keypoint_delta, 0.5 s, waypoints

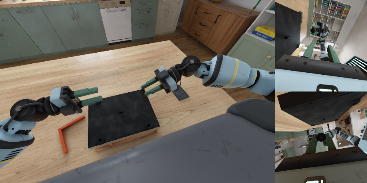R 36 356 277, -87 39 -29, 32 0 -95, 31. L -152 304 213, 95 0 31, 0 -100 0, 44. Base. Head -18 53. Camera 547, 0 80 60, 100 0 0

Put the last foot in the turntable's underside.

R405498467484421490481421499 L500500500 E501500
